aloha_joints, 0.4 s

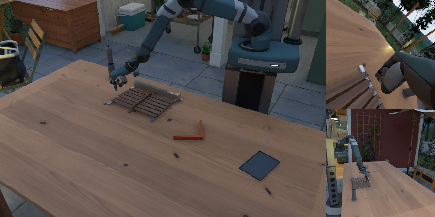R joints 78 64 86 -15 0, 218 -659 73, 3 -15 -99, 21 -96 15, 0, tips 21 44 80, 18 48 124, 6 44 74. Torso joints 711. Base. Camera 1469 41 880, -79 -28 -55, -32 95 -1
[1.357, 1.119, 1.494, -0.269, -0.006, 0.00, 0.021, 0.044, 0.080, 0.018, 0.048, 0.124, 0.006, 0.044, 0.074, 0.711, 0.000, 0.000, 0.000]

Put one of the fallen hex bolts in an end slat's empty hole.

[1.364, 0.938, 1.778, -0.373, -0.005, 0.00, 0.021, 0.044, 0.080, 0.017, 0.048, 0.125, 0.006, 0.044, 0.074, 0.710, 0.000, 0.000, 0.000]
